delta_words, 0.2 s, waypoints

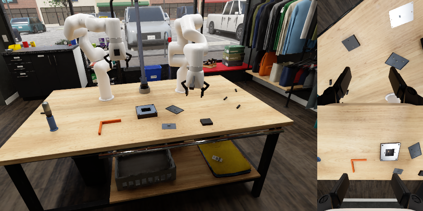R -261 297 1144, 0 100 -1, 99 0 17, 89. L 202 448 1024, 0 100 1, -93 0 36, 82. Camera 629, -2 45 89, 100 4 0

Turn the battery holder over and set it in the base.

L right 19 down 25 near 13 ccw 9 close 1
